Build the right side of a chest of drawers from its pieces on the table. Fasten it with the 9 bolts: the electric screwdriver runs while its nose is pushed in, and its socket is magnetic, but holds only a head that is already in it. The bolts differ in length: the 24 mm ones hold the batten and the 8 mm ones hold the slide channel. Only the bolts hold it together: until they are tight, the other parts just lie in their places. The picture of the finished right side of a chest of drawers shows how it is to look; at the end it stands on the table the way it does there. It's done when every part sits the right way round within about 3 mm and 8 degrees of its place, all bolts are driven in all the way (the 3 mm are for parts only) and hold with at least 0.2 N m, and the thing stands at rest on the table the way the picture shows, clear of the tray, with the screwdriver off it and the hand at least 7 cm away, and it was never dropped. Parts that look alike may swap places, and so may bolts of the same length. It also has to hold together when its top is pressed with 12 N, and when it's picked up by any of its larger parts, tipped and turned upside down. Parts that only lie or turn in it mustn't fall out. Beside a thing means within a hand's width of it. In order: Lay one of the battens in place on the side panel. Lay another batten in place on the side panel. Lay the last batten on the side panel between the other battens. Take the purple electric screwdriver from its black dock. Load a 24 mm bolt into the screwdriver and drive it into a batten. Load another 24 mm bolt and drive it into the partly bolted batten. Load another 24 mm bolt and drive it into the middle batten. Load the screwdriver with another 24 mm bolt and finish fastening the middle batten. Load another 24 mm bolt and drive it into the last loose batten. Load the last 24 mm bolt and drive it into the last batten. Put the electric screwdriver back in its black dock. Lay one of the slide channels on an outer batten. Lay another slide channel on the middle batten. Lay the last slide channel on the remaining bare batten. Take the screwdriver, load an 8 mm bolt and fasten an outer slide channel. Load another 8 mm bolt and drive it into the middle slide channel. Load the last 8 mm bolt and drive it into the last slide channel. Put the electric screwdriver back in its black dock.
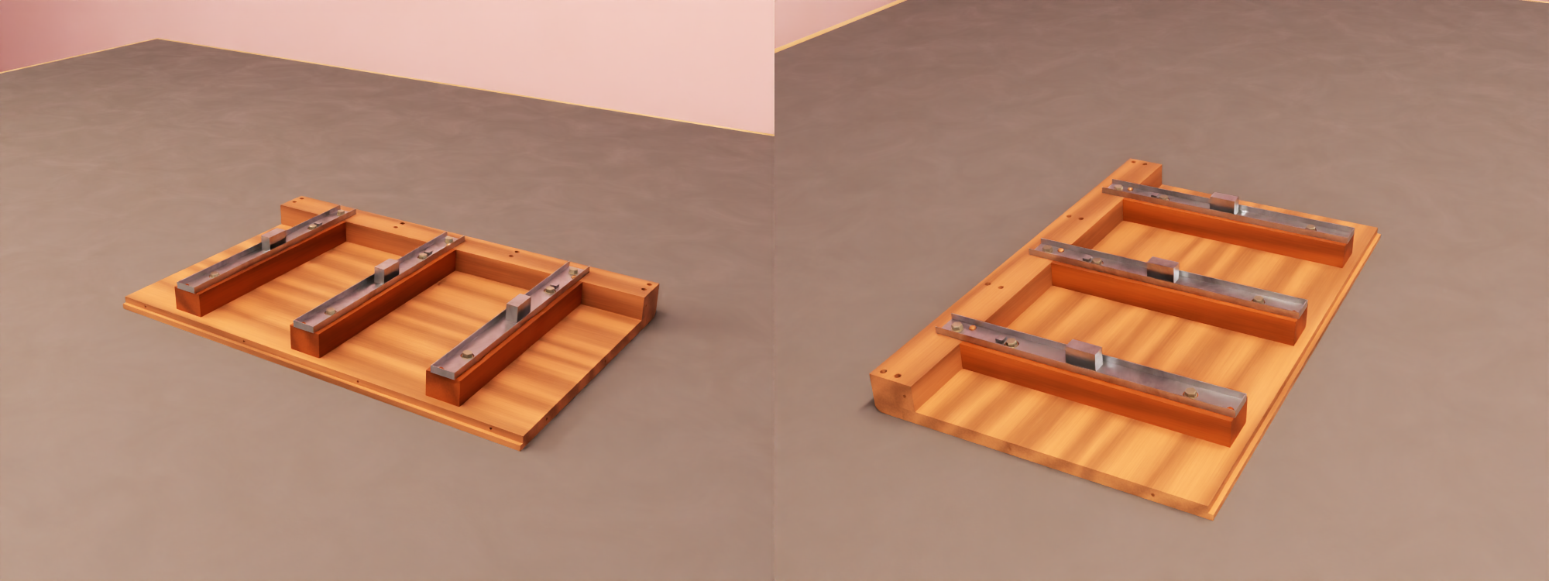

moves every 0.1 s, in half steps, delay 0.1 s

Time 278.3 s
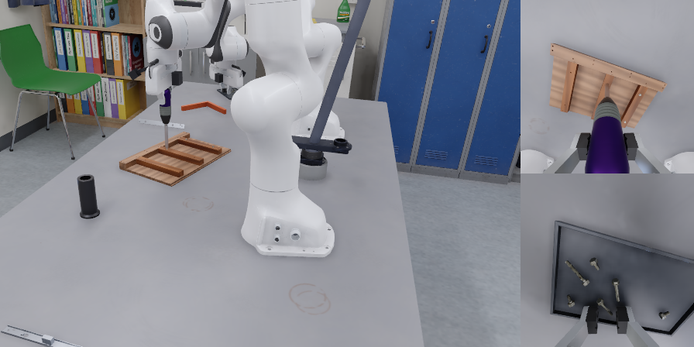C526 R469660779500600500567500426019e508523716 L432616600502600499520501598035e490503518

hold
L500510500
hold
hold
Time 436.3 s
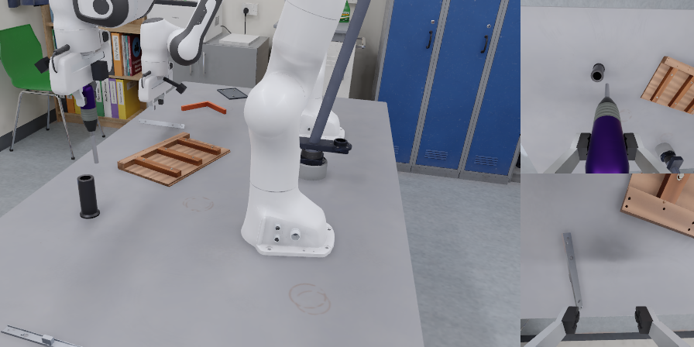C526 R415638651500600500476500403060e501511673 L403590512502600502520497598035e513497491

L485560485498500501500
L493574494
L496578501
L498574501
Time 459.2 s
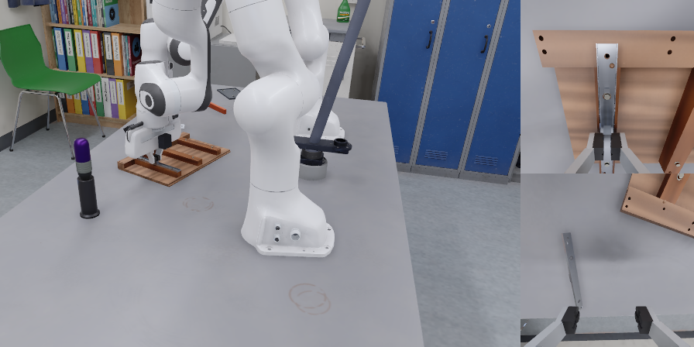C526 R415638651500600500476500403060e501511673 L428654572500600500551500586007e473512521

hold
hold
hold
hold
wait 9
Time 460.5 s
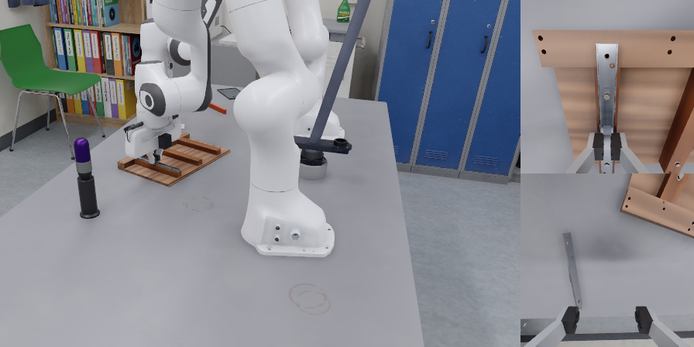C526 R415638651500600500476500403060e501511673 L428654572500600500551500586007e473512521

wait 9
L500502500
hold
L500502500501500498514
hold
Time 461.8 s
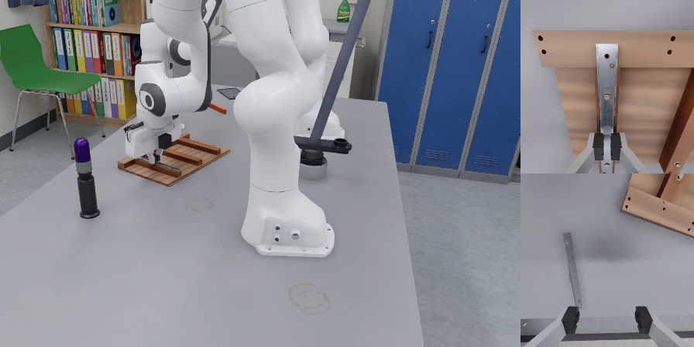C526 R415638651500600500476500403060e501511673 L428654572500600501551499586007e473512521

hold
hold
L498496499
L501490498
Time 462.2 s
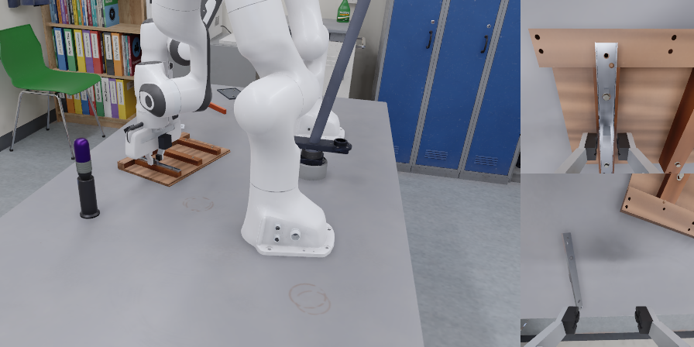C526 R415638651500600500476500403060e501511673 L429654572501600501552499586021e473512521

L501482498
L502472501
L500460500
L495448496
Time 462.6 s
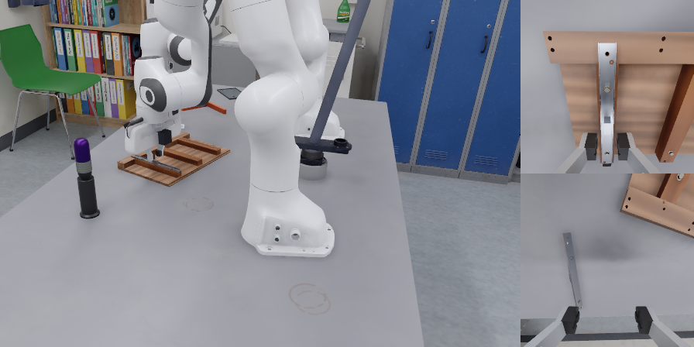C526 R415638651500600500476500403060e501511673 L429649572501600501552499586021e475510519

L488442490500500500524
L484434483
L478432475
L471432463
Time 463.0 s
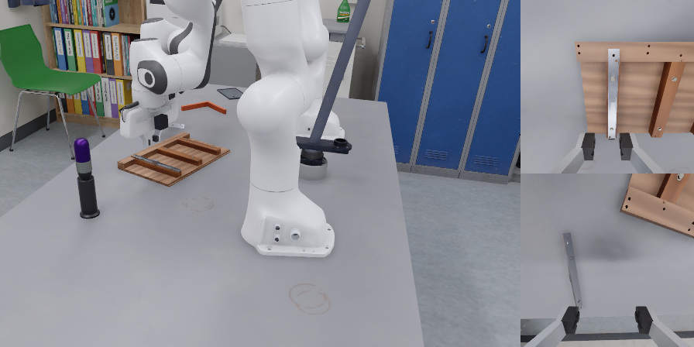C526 R415638651500600500476500403060e501511673 L426636569500600501552499586033e483504514

L470440458
L473448463
L479460471
L483470479
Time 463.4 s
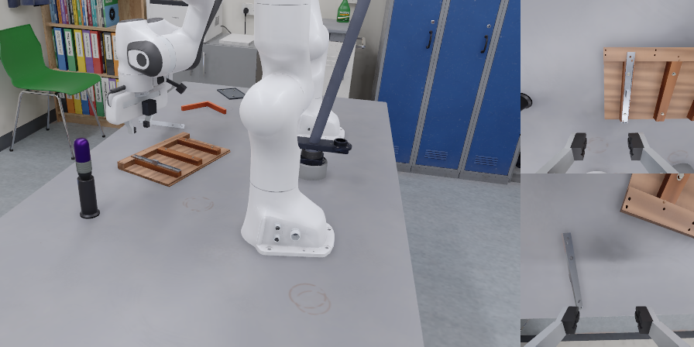C526 R415638651500600500476500403060e501511673 L420623561501600501552499586045e494500507

L489484487
L495494495
hold
hold
hold
